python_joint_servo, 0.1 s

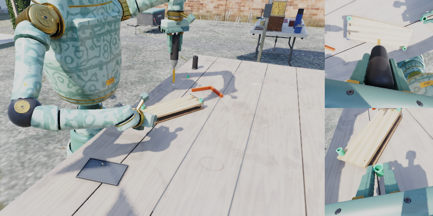R joints 33 43 -53 99 119 -55 121, 409 -78 76, 2 88 -47, 100 -2 1, 18. L joints 117 35 -98 114 139 -105 75, 417 126 316, -1 0 -100, -57 -82 0, 36. Torso joints 327. Base. Camera 811 -804 577, -38 79 -48, 90 44 0
right.servo_j([0.568, 0.757, -0.926, 1.727, 2.084, -0.968, 2.106])
right.gripper.move(0.018)
left.servo_j([2.044, 0.614, -1.717, 1.981, 2.430, -1.837, 1.309])
left.gripper.move(0.036)
torso.move(0.327)
base.move(0.000, 0.000, 0.000)

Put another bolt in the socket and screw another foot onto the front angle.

right.servo_j([0.539, 0.803, -0.945, 1.853, 1.996, -0.892, 2.182])
right.gripper.move(0.015)
left.servo_j([2.089, 0.496, -1.706, 1.995, 2.466, -1.792, 1.410])
left.gripper.move(0.025)
